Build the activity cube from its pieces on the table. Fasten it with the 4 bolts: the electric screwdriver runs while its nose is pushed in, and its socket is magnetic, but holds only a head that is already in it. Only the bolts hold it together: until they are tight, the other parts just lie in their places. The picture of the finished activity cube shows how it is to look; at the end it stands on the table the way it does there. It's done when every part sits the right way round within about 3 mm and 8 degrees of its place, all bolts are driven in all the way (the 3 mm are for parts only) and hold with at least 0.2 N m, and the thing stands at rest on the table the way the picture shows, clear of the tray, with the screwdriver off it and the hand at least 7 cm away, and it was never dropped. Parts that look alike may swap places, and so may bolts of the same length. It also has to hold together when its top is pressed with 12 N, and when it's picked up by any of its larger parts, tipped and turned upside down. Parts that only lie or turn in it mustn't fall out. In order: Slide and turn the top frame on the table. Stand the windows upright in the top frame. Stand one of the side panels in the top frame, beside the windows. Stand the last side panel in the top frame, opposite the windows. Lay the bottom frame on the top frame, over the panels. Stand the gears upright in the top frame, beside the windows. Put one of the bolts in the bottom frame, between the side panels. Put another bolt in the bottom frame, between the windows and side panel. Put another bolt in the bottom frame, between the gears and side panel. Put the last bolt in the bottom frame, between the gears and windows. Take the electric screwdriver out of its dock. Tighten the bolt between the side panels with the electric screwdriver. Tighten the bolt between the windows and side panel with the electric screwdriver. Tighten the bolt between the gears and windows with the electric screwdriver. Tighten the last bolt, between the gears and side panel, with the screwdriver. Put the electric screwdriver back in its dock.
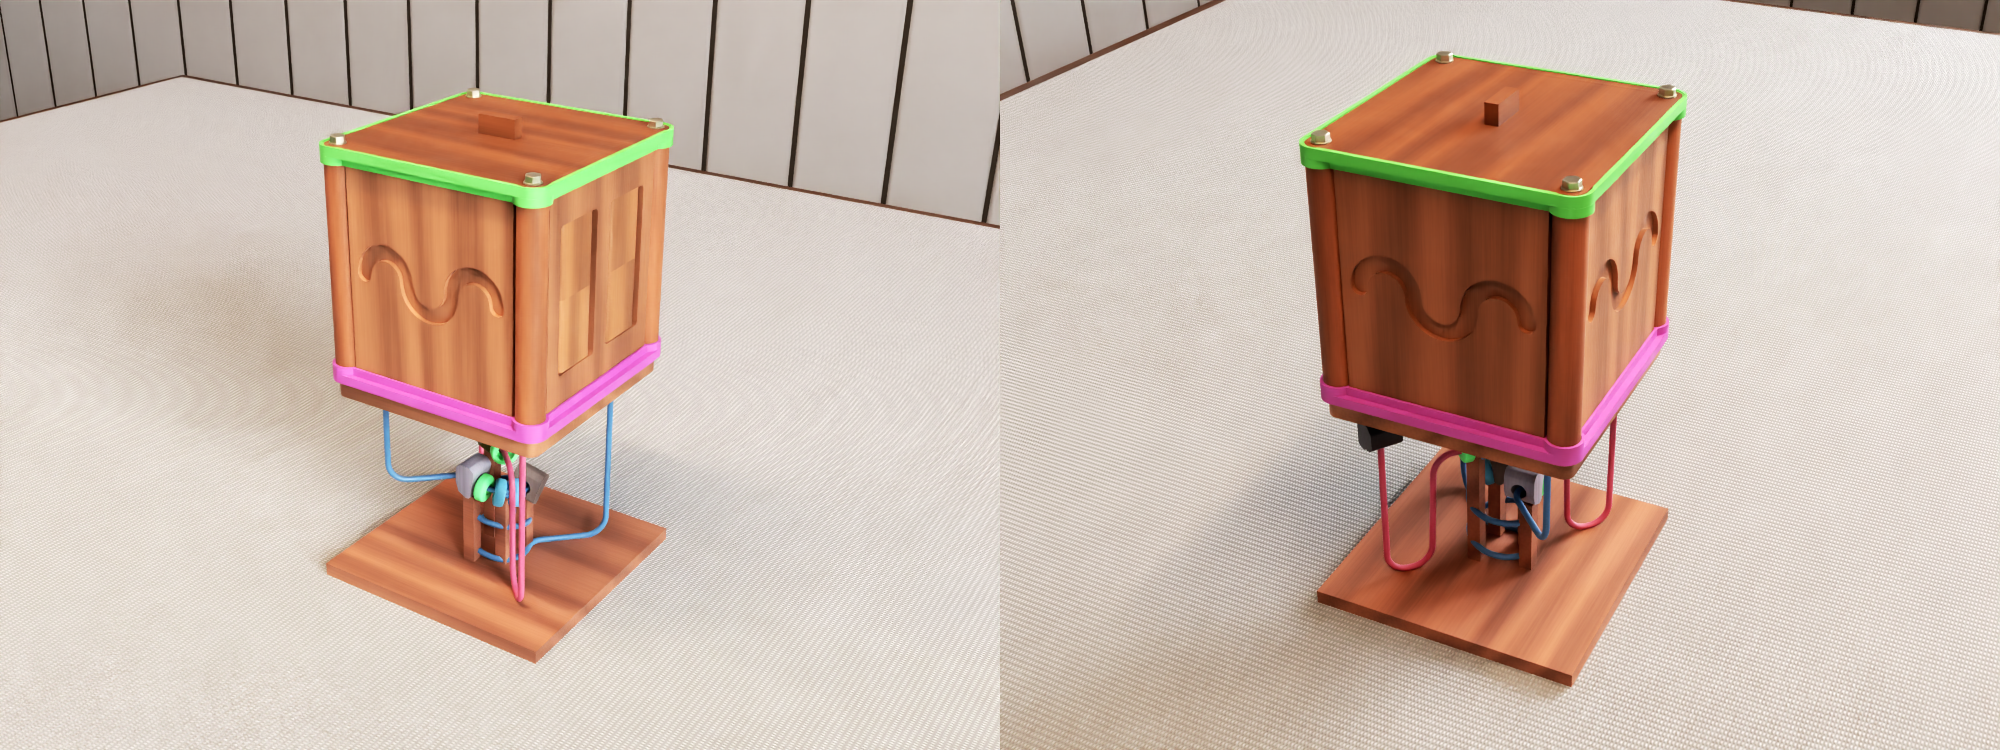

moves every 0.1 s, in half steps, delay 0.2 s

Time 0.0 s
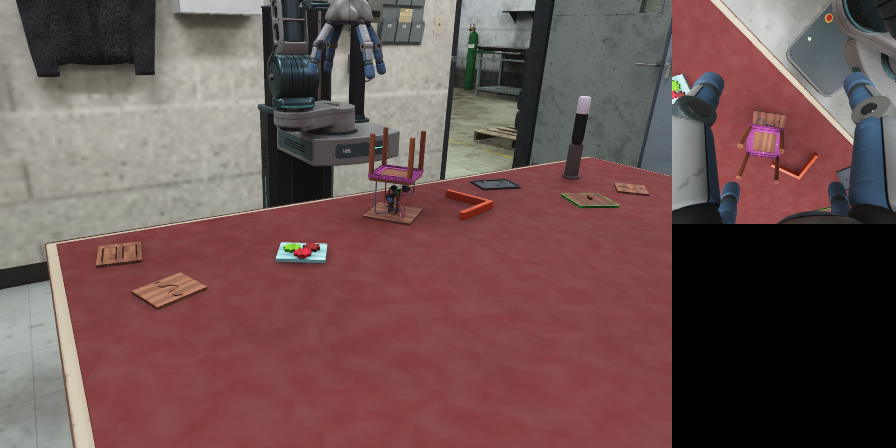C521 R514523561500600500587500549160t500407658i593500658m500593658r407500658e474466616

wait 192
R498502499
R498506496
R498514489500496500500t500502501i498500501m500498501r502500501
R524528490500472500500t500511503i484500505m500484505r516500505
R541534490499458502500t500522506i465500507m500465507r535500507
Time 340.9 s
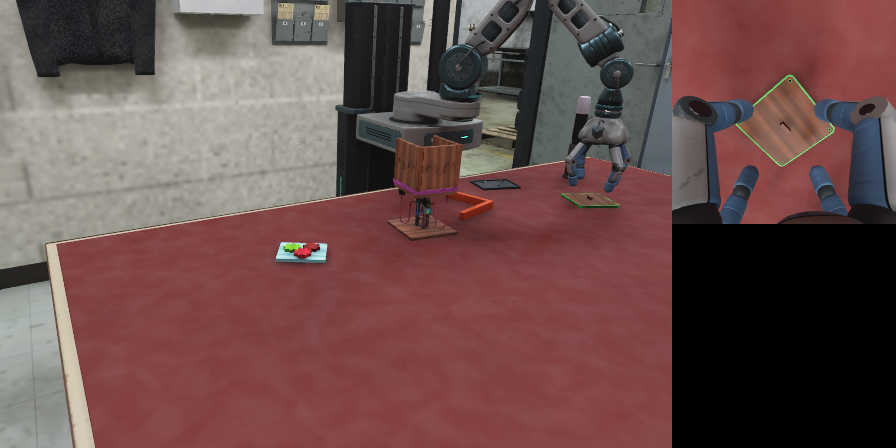C521 R673589568500600500486500599094t500443657i557500657m500557657r443500658e629471588

R499522502
R500514500
R500510500
R500504500
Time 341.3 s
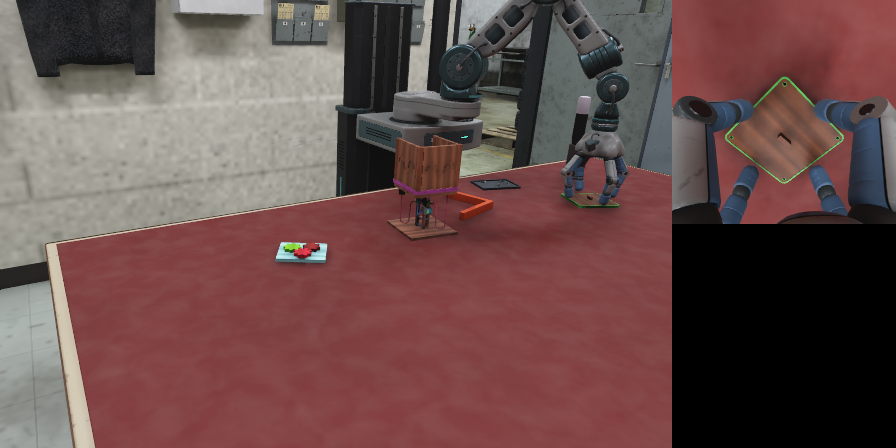C521 R673597568500600499493501600094t500443657i557500657m500557657r443500657e633474587

hold
hold
hold
Re492504494
Rt500511500i489500500r511500500
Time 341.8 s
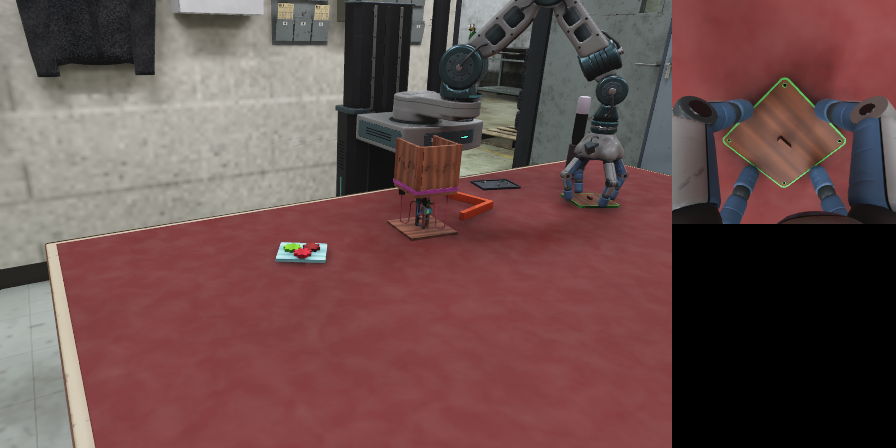C521 R673598568500600499493501600094t500443657i557500657m500557657r443500657e633475587

Rt500503500i495500500m500495500r505500500
Rt500506500i490500499m500488499r510500499
Rt500506499i489500498m500485498r511500498
Rt500508499i488500498m500486498r511500498
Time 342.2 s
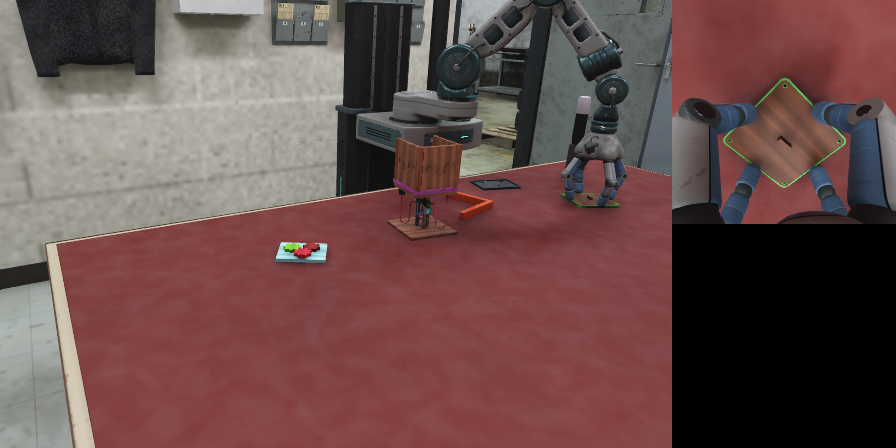C521 R673598568500600499493501600088t500450657i552500658m500556657r448500658e632475586

Rt500507499i488500498m500488498r511500498
Rt500508499i487500498
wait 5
R500500500
R500496500
R500482500
R500468500
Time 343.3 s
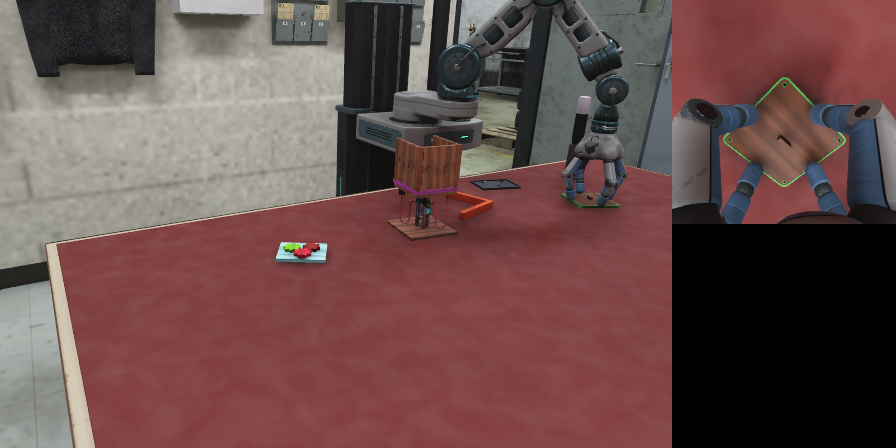C521 R673597568500600499493501600080t500451657i550500657m500549657r451500657e632475586

R500466500
R497472500
R500484500
R500494500
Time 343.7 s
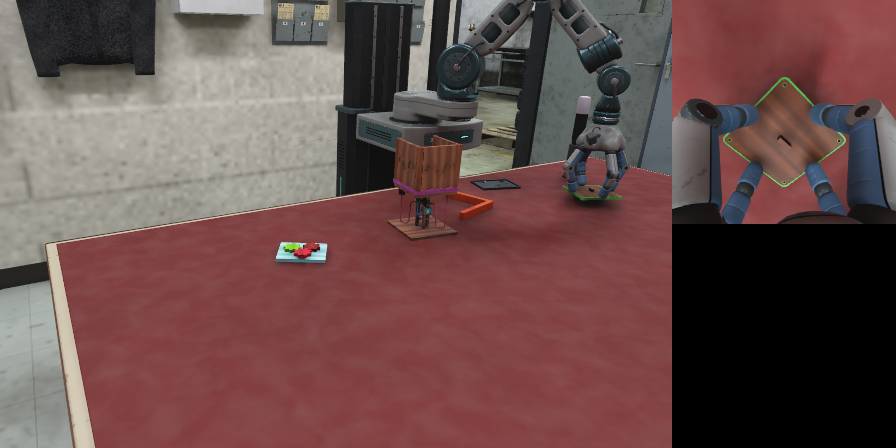C521 R673592568500600499493501600080t500451657i550500657m500549657r451500657e629472587

hold
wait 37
R498496499
R492490497
R486480492
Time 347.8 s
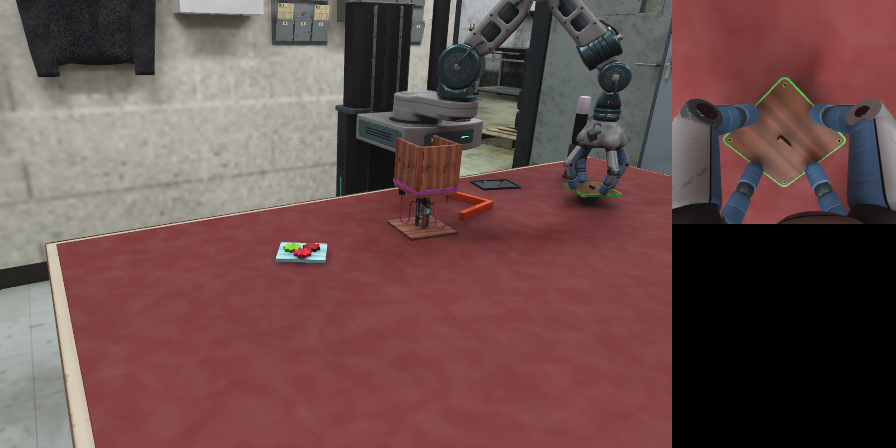C521 R673590568500600499493501600080t500451657i550500657m500549657r451500657e628471588

R475466487
R464456482
R455450478
R448450476502502501500
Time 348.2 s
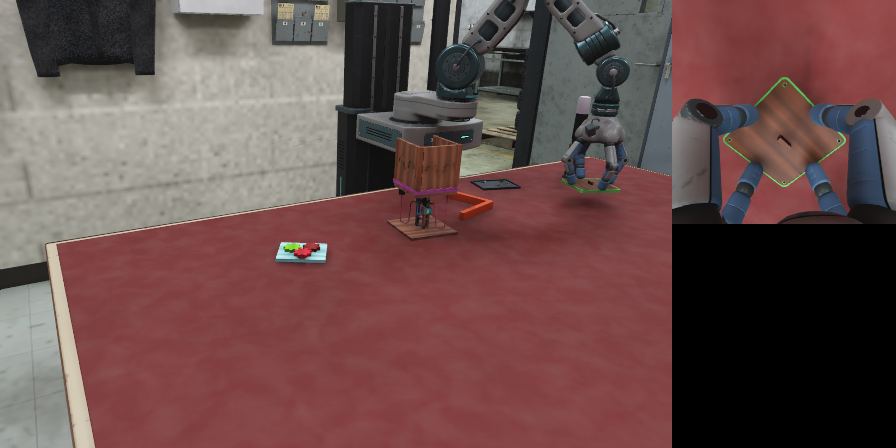C521 R671587567500600499493501600080t500451657i550500657m500549657r451500657e624469588

R445454474
R442458471500506500500
R440460470500510500500
R437462471502516501500
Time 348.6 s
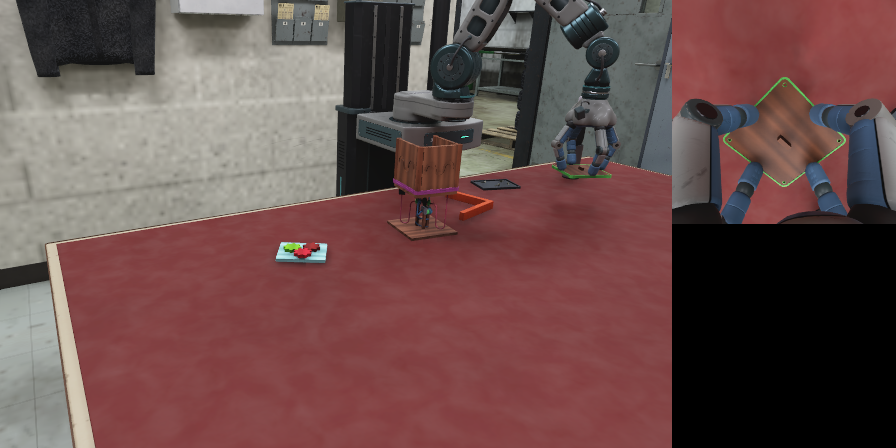C521 R661577562501600499493501600080t500451657i550500657m500549657r451500657e611463588

R439464469502522501500
R439466469499526502500
R436468470499530502500
R436470470502532501500
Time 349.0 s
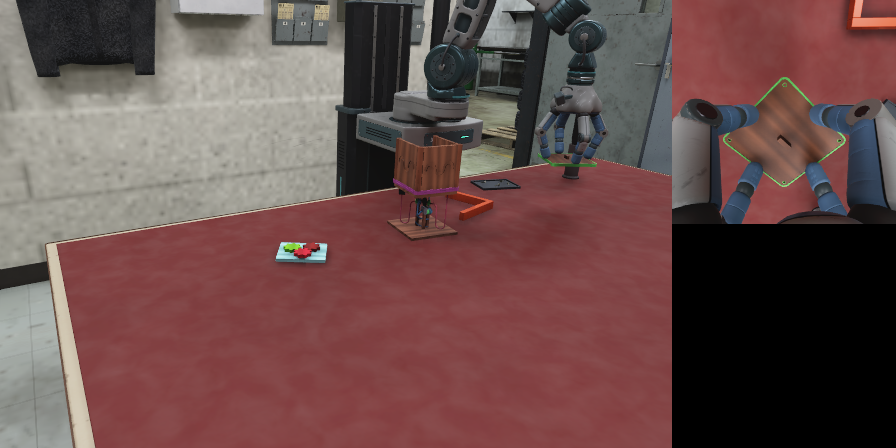C521 R648568556501600500503500600080t500451657i550500657m500549657r451500657e598459589

R434470468502534501500
R433472467500534503500
R433472467499534502500
R432474464500534500500
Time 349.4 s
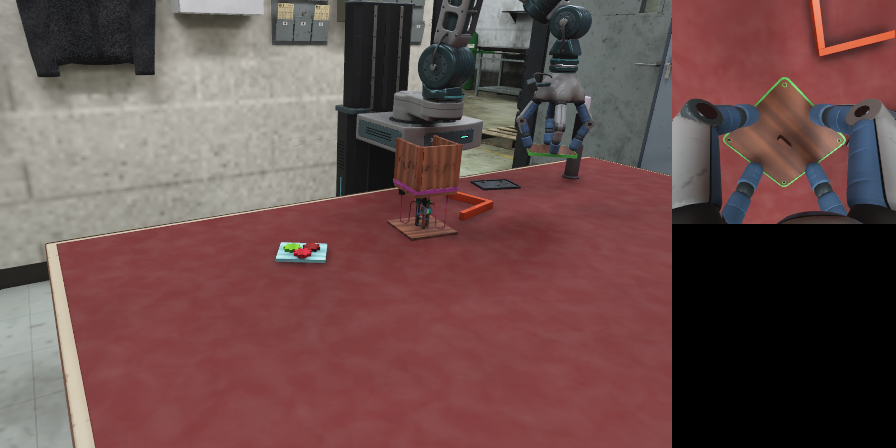C521 R634561550501600500525500597080t500451657i550500657m500549657r451500657e587458591

R431474466500534500500
R431474466502534501500
R431476466502534501500
R431478466499532502500
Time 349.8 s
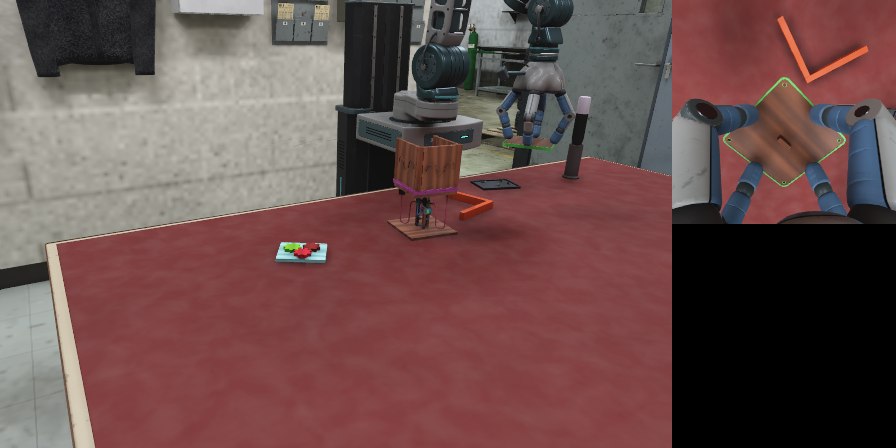C521 R619555543500600499549500587079t500451657i550500657m500549657r451500657e578457594

R431480466499532502500
R433480467500534500500
R434482466500536500500
R433482467500534503500
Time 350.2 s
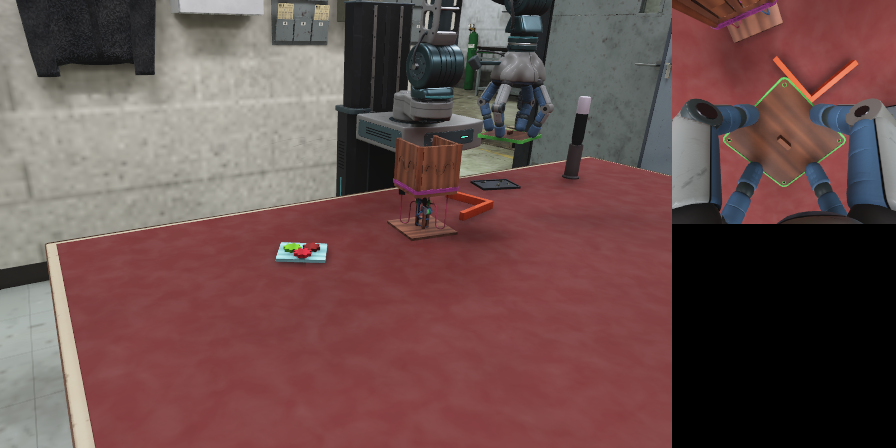C521 R602550535500600499571500570079t500451657i550500657m500549657r451500657e572457595

R431484466500532503500
R431484466500530500500
R429486465500524500500
R428488467499518502500
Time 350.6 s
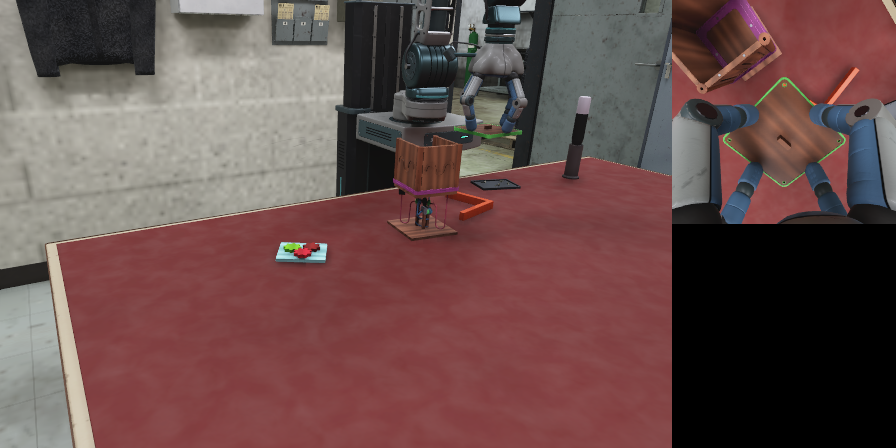C521 R587546528499600500587501550079t500451657i550500657m500549657r451500657e568457593

R431490466499510502500
R433494467500506500500
R437498468
R444504472
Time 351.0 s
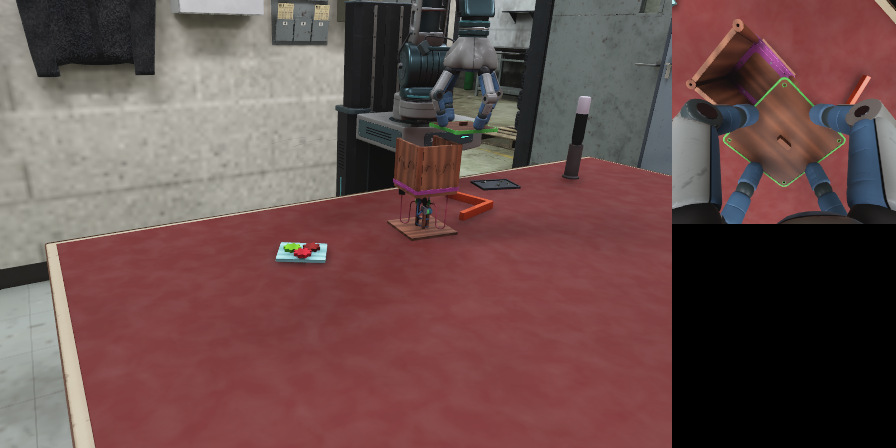C521 R574543521499600500593501538079t500451657i550500657m500549657r451500657e564457589

R458512480
R473516486
R487514494
R496510499
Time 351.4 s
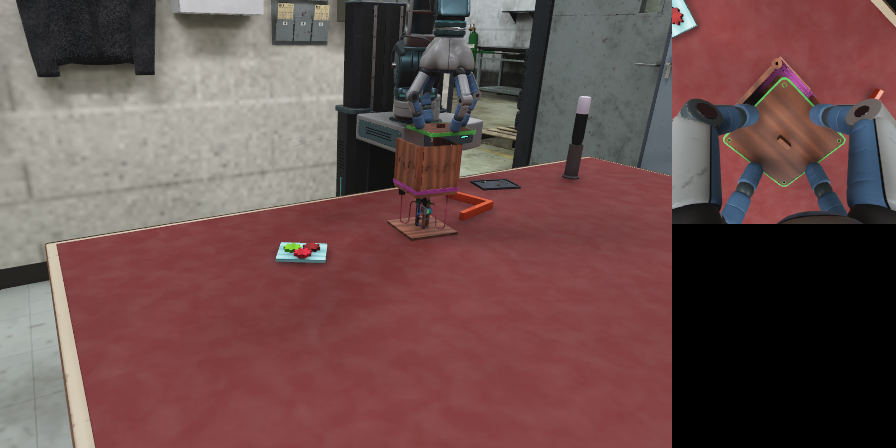C521 R560544515500600500593500536079t500451657i550500657m500549657r451500657e560458584

hold
hold
hold
hold
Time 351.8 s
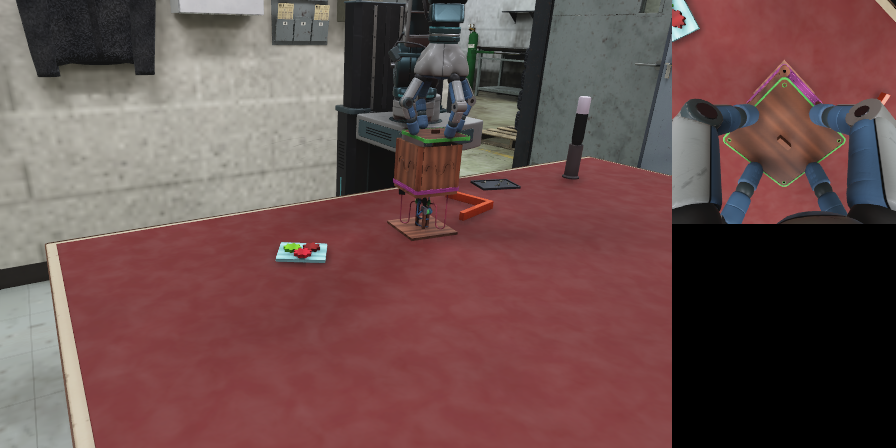C521 R558546514500600500593500536079t500451657i550500657m500549657r451500657e559459583

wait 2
R499500502
R495502504
R489506505
R487508505
R488508504499498502500
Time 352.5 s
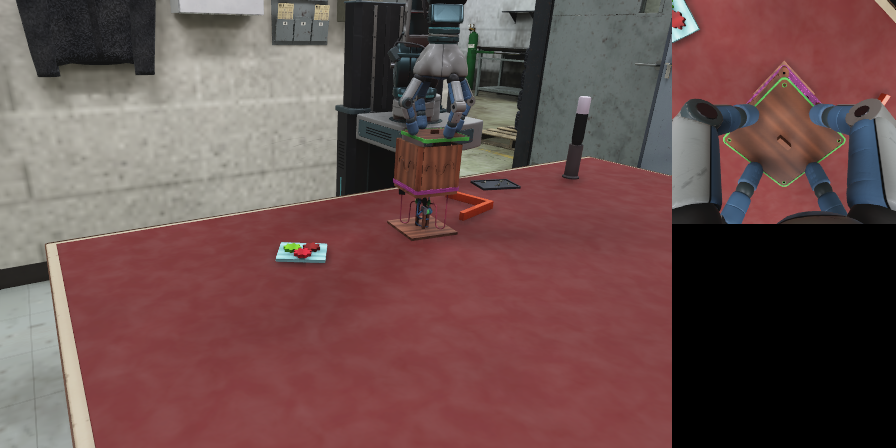C521 R557547515499600500593501536079t500451657i550500657m500549657r451500657e559458583

R493508503
R499508502500500500500
R500508500
R500506500
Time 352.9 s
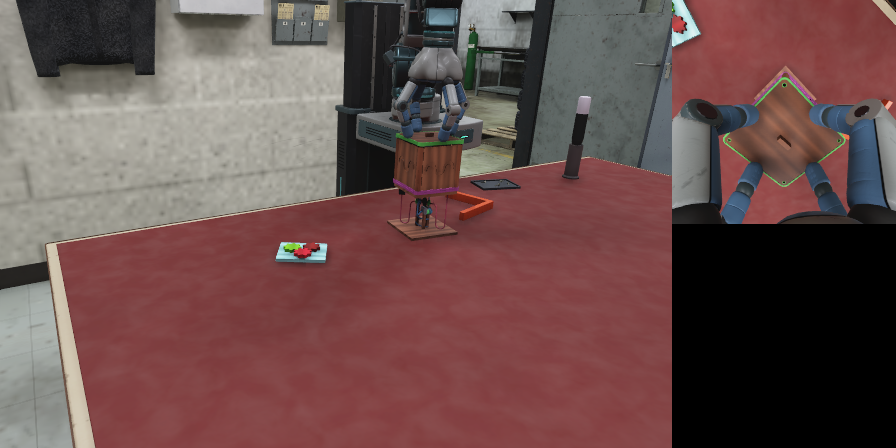C521 R555548515499600499593501537079t500451657i550500657m500549657r451500657e558458583

R500504500
hold
hold
hold
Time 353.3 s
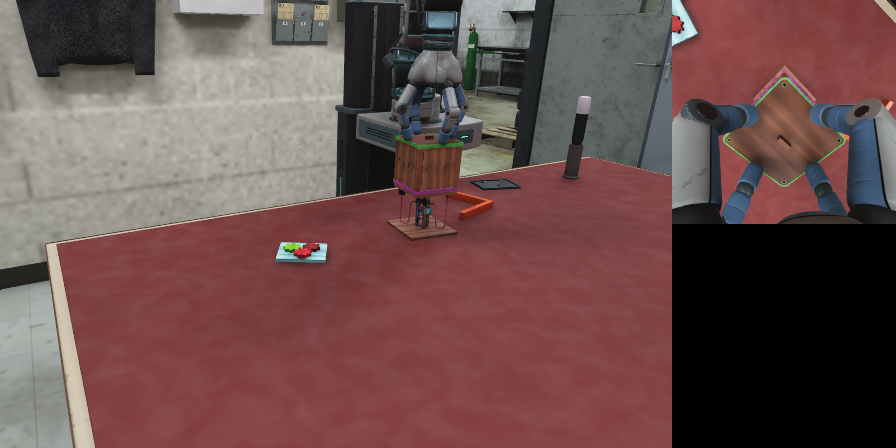C521 R555550516499600500593501536079t500451657i550500657m500549657r451500657e558459583

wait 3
Rt500507499i488500498m500489498
Rt500502499i495500499m500495499r504500499
Rt500495500i503500500m500504500r496500500
Rt500492500i508500500m500508500r491500500
Ri509500500m500509500r491500500
Ri506500500m500506500
Ri502500500
hold
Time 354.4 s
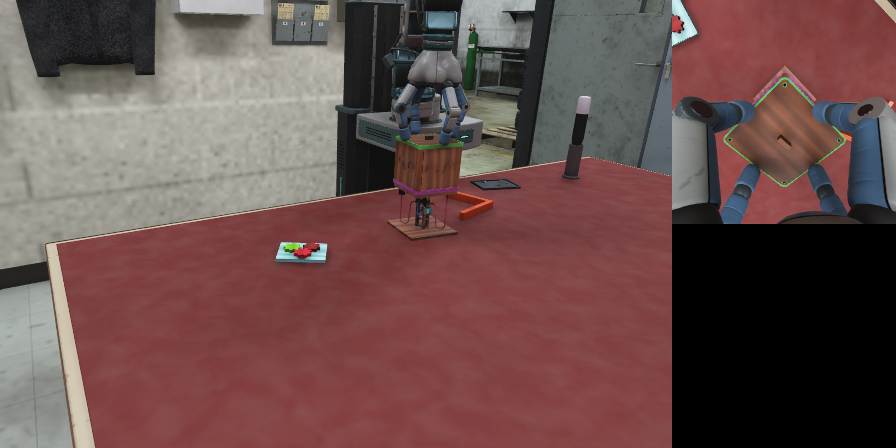C521 R555550515499600500593501536090t500445657i554500657m500554657r446500657e558459583

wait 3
R500496500
R500490500
R500480500
R502470501
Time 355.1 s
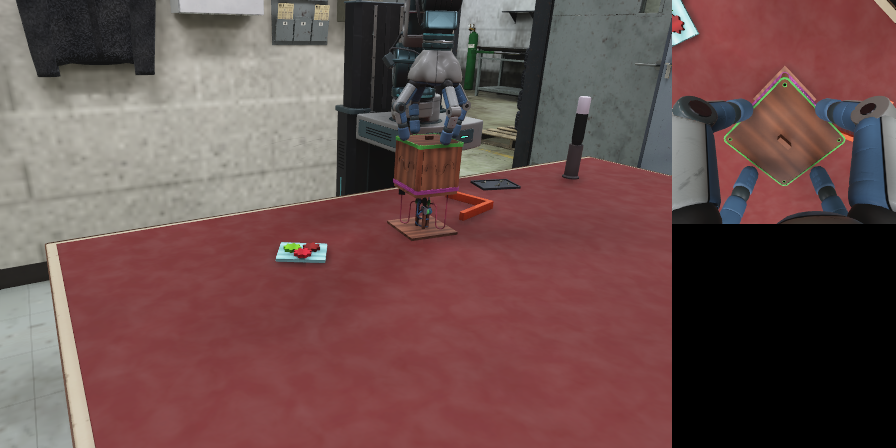C521 R555549515499600500593501536096t500443657i558500657m500558657r442500657e558459583

R500462500
R500460500
R500468500
R500480500
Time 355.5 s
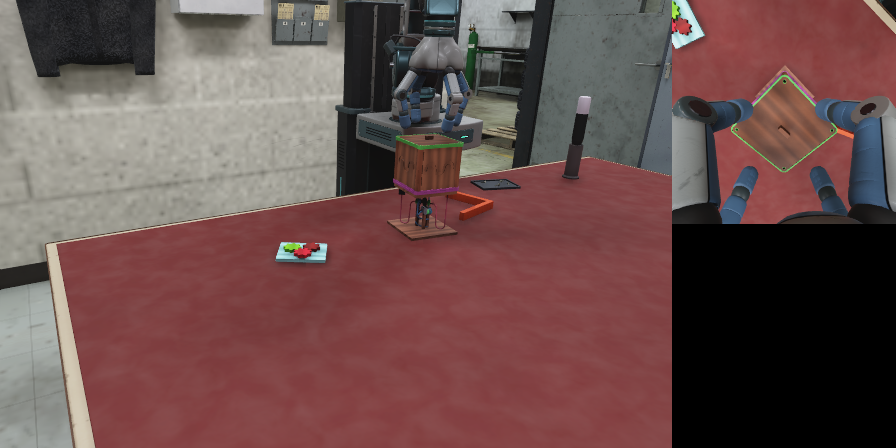C521 R555544516499600499593501536096t500443657i558500657m500558657r442500657e558458585

R500490500
hold
hold
hold
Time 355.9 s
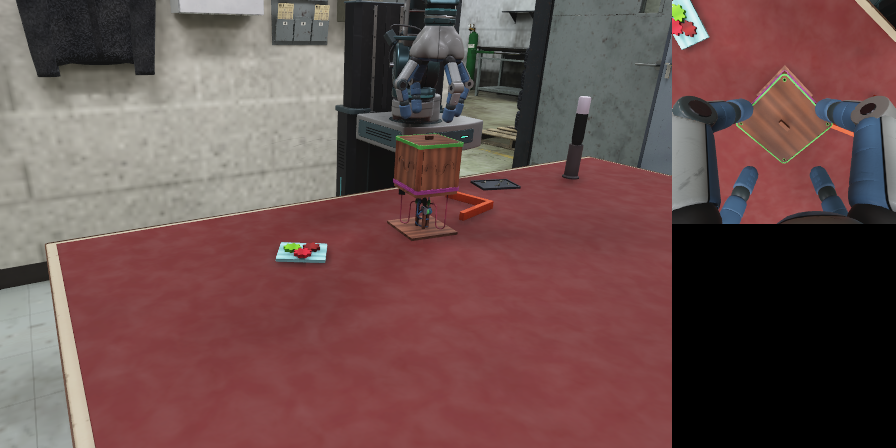C521 R555539516499600500593501536096t500443657i558500657m500558657r442500657e558458586

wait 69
R496500499 B500500494
R486500500500502500500 B500500484
R470500501500506500500 B500500472
R456500503500510500500 B500500461
R454500507500510500500 B500500451
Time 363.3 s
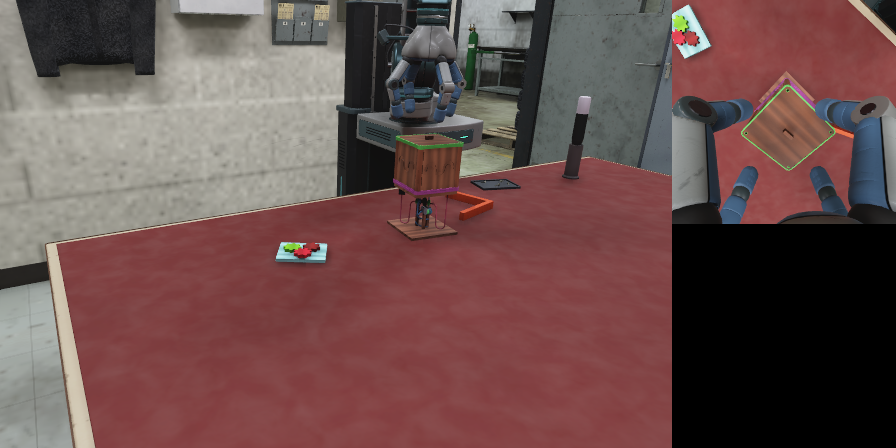C521 R549539516499600500595501533096t500443657i558500657m500558657r442500657e556458586

R455500508500510500500 B500500443
R460500508500508500500 B500500437
R467500509500508500500 B500500432
R474500509500506500500 B500500427
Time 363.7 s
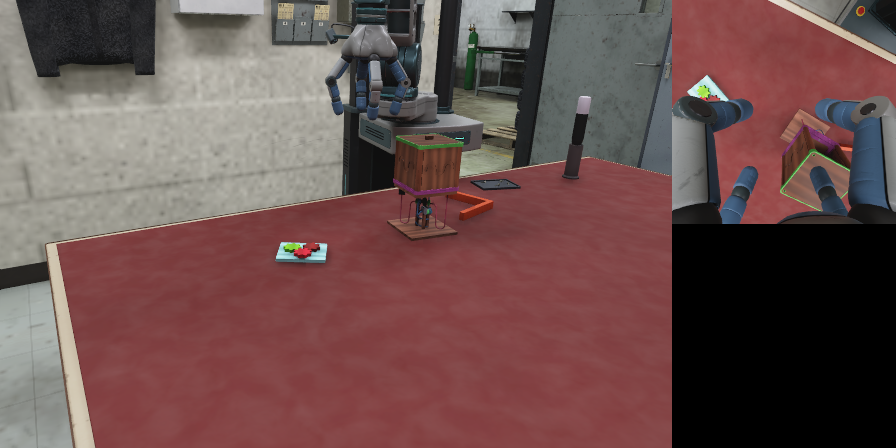C521 R518539522499600500600501510096t500443657i558500657m500558657r442500657e544458588

R480498511500504500500 B500500424
R484498508500504500500 B500500423
R492500504 B500500424
B500500427
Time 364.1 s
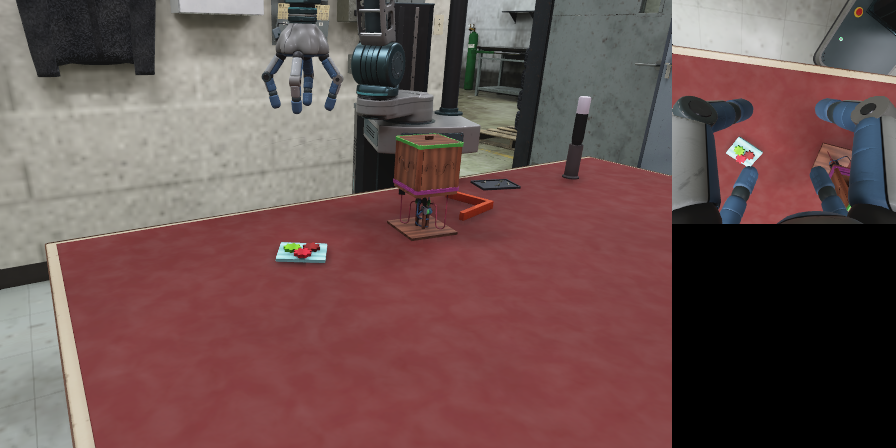C521 R485538538499600501599501483096t500443657i558500657m500558657r442500657e528458594

R505500496499498502500 B500500432
R511500491 B500500438
R518500485500496500500 B500500445
R519500479500494500500 B500500453
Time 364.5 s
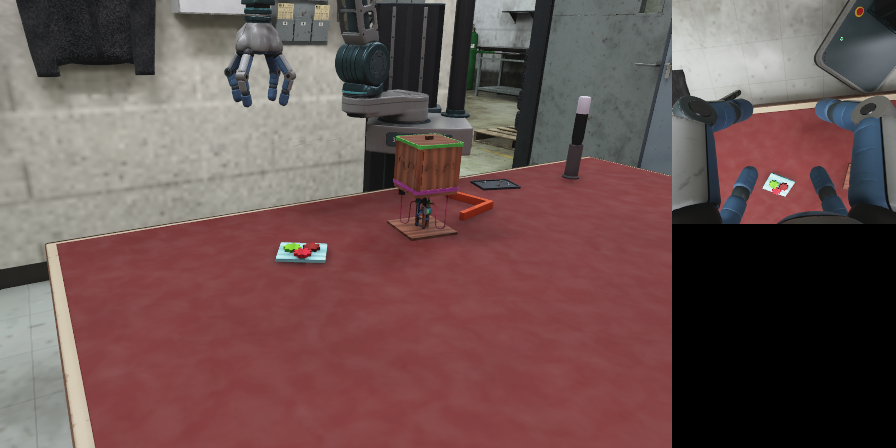C521 R464539555499600500593501464096t500443657i558500657m500558657r442500657e515458604

R522500476500492500500 B500500463
R527500472500492500500 B500500473
R531498466500490500500 B500500485
R531498463500490500500
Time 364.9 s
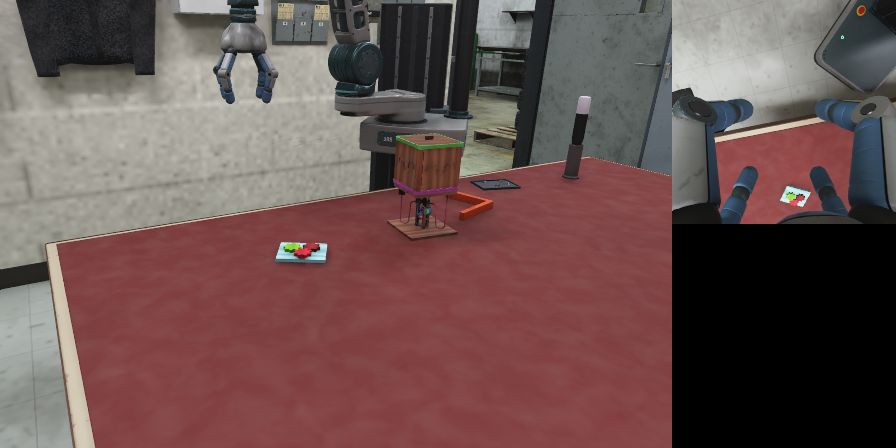C521 R454539567499600500589501454096t500443657i558500657m500558657r442500657e510458610

R529500466500490500500
R522500476
R512500486500496500500
R506500495
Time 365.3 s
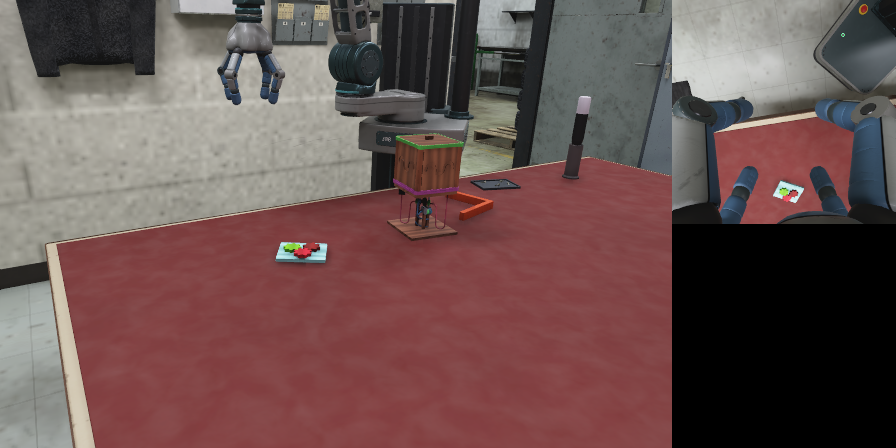C521 R458539562499600500591501458096t500443657i558500657m500558657r442500657e511458608

hold
R500500500
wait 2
R499500502
R500500500
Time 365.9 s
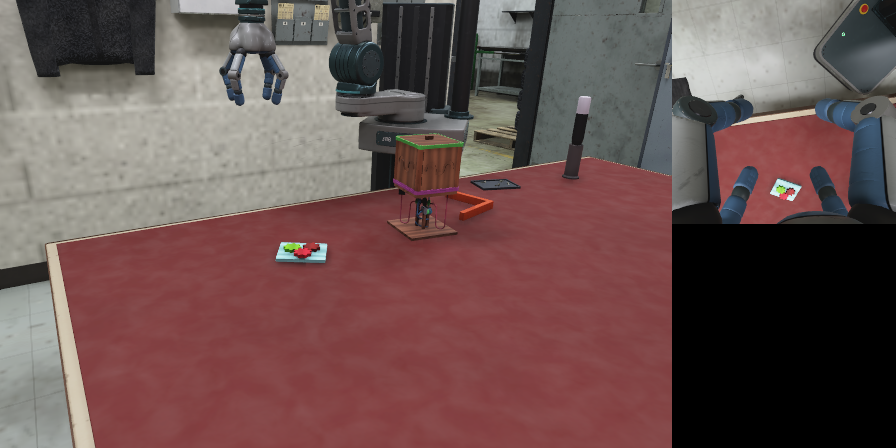C521 R459539560499600500591501459096t500443657i558500657m500558657r442500657e512458608

Rt500497501i506500501m500503501r494500501
Rt500486503i526500500m500513503r474500501
Rt500478503i544500495m500524503r453500494
Rt500474500i552500485m500526501r450500487
Rt500478497i542500481m500523497r463500484
Rm500514497r482500489
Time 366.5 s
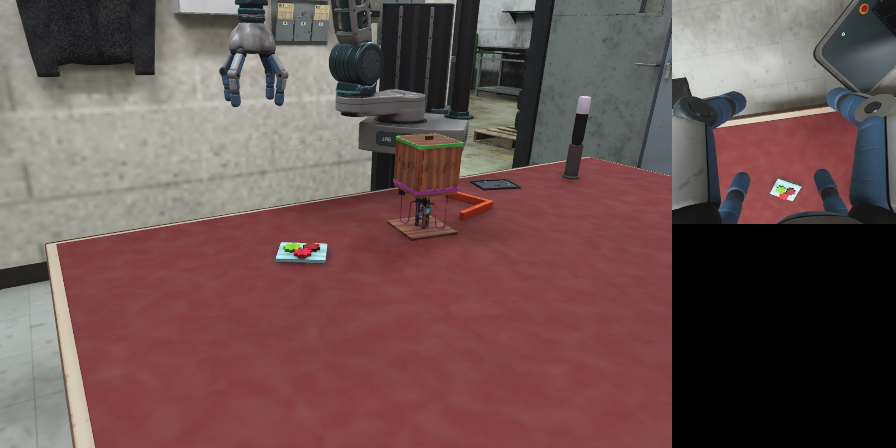C521 R459539560499600500591501459123t500429660i581500658m500570660r418500658e512458608

Ri512500491r489500491
Rr492500493
hold
hold
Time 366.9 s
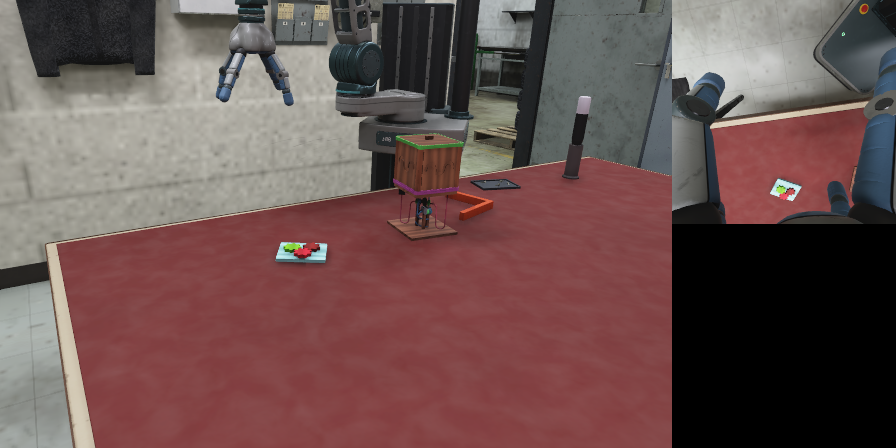C521 R459539560499600500591501459160t500408658i621500641m500592658r383500644e512458608

R501498498500508500500
R503498495500516500500
R505498489500530500500
R504496483500546500500t500504500m500495500
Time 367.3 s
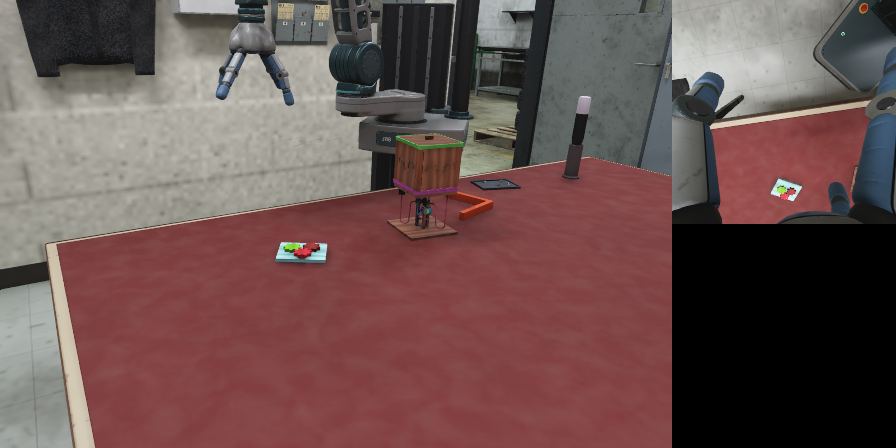C521 R459539560499600500590501457160t500407657i624500638m500594657r376500638e512458608

R508496479500556500500t500512500m500487500
R508498474500560500500t500512500m500488500
R511500471500562500500t500511500m500489500
R511502466500562500500t500511500m500489500
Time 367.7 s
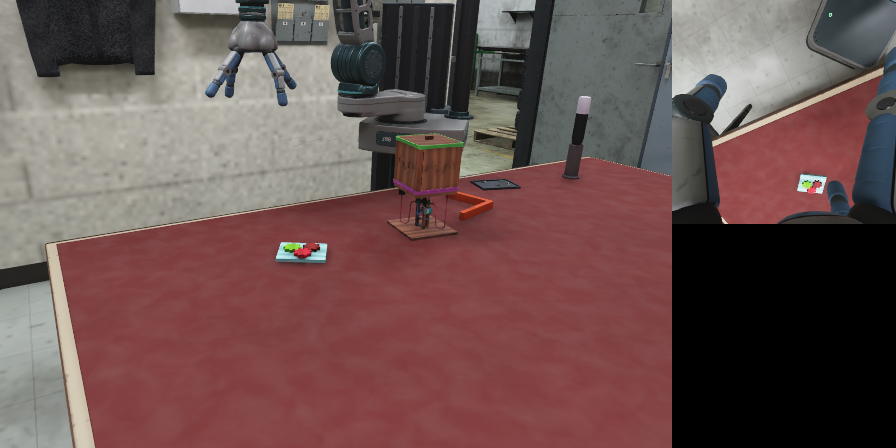C521 R460538557499600500577501436160t500410658i624500638m500591658r376500638e513458605

R511504464499562502500t500511500m500488500
R510508461499562502500t500511500m500489500
R513510458500562500500t500511500m500489500
R515512454500562500500t500511500m500489500
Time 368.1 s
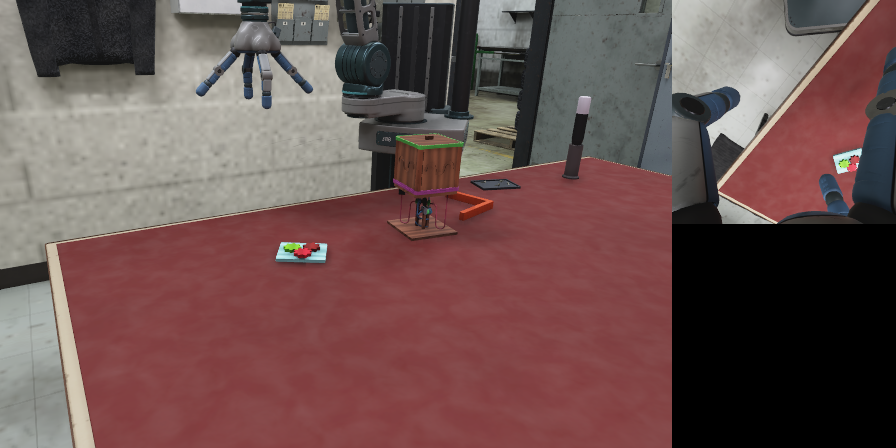C521 R463538550499600501534501406126t500428658i624500638m500573658r376500638e514459599

R515514452499564502500t500511500m500489500
R516516453497564500500t500512500m500489500
R516518453498562499500t500512500m500488500
R517520451500562500500t500505500m500489500
